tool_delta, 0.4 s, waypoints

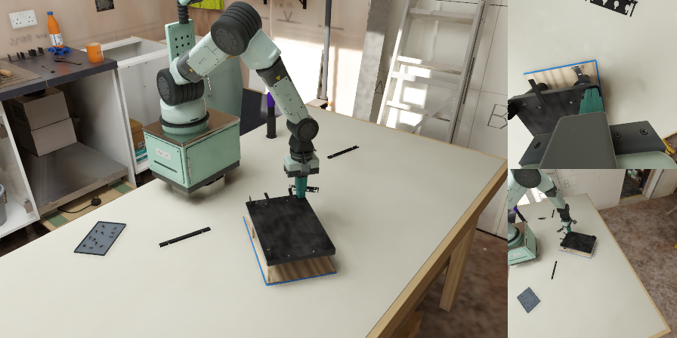R 119 745 1146, 0 100 0, 98 0 22, 0. Camera 838, -2 50 87, 100 3 0

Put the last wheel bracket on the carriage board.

R500500501500500500527
